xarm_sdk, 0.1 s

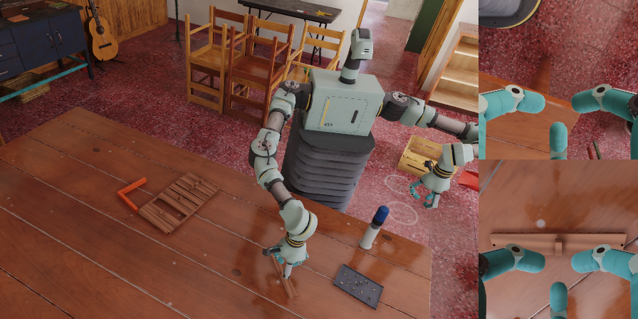R 642 -195 46, 0 0 -100, -99 16 0, 29, tips 0 -23 133, 19 12 133, -19 12 133. L 345 332 140, -3 2 -100, -50 87 3, 29, tips 0 23 133, 19 -12 133, -19 -11 133. Base. Camera 1251 -383 997, -77 -1 -64, -8 99 8
right.set_servo_cartesian([642.4, -195.1, 45.5, 179.9, 0.0, -99.0])
right.set_gripper_position(175)
right.move_thumb(0.0, -22.6, 132.6)
right.move_index(19.4, 11.6, 133.0)
right.move_middle(-19.4, 11.7, 132.8)
left.set_servo_cartesian([345.1, 331.7, 139.6, 178.2, -1.2, -150.0])
left.set_gripper_position(175)
left.move_thumb(0.0, 22.8, 132.8)
left.move_index(19.5, -11.7, 133.1)
left.move_middle(-19.3, -11.1, 132.7)
base.move(0.0, 0.0, 0.0)

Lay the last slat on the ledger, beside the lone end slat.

right.set_servo_cartesian([641.9, -195.2, 41.2, 179.9, 0.0, -99.0])
right.set_gripper_position(167)
right.move_thumb(0.0, -21.1, 132.6)
right.move_index(18.4, 10.6, 133.0)
right.move_middle(-18.5, 10.8, 132.7)
left.set_servo_cartesian([345.2, 331.8, 139.6, 178.1, -1.1, -150.0])
left.set_gripper_position(173)
left.move_thumb(0.0, 22.9, 132.9)
left.move_index(19.5, -11.8, 133.0)
left.move_middle(-19.4, -11.1, 132.6)
